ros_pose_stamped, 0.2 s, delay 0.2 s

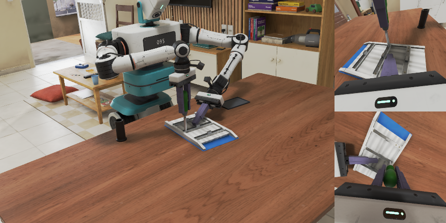R 469 -150 127, 0 0 -100, 22 -98 0, 35. L 450 -75 29, 19 -87 -46, -98 -21 -1, 0. Base. Camera 1553 -1097 722, -73 57 -39, 64 77 -7
right_pose: {position: {x: 0.4688, y: -0.1502, z: 0.1266}, orientation: {x: -0.994, y: -0.112, z: -0.001, w: 0.000}}
right_gripper: {position: 0.0346}
left_pose: {position: {x: 0.4496, y: -0.0747, z: 0.0294}, orientation: {x: 0.665, y: -0.538, z: 0.405, w: 0.322}}
left_gripper: {position: 0.0000}
base: {forward: 0.0000, left: 0.0000, turn_left: 0.000}

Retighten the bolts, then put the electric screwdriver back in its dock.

right_pose: {position: {x: 0.4686, y: -0.1510, z: 0.1180}, orientation: {x: -0.994, y: -0.106, z: -0.002, w: -0.001}}
right_gripper: {position: 0.0000}
left_pose: {position: {x: 0.4494, y: -0.0741, z: 0.0255}, orientation: {x: 0.667, y: -0.539, z: 0.401, w: 0.321}}
